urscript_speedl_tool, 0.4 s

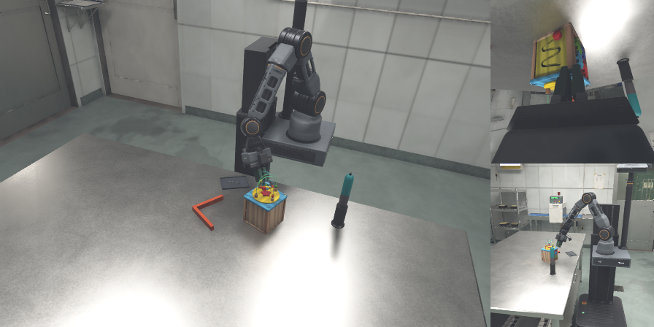R 94 743 1059, 24 89 -39, 84 1 55, 6. Base. Camera 872, 3 54 84, 100 -5 0

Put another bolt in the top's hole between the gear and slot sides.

speedl(in_tool([0.004, 0.001, 0.004, 0.00, 0.00, 0.00]), a=5)
rq_move(255)
set_base([0.000, 0.000, 0.000])
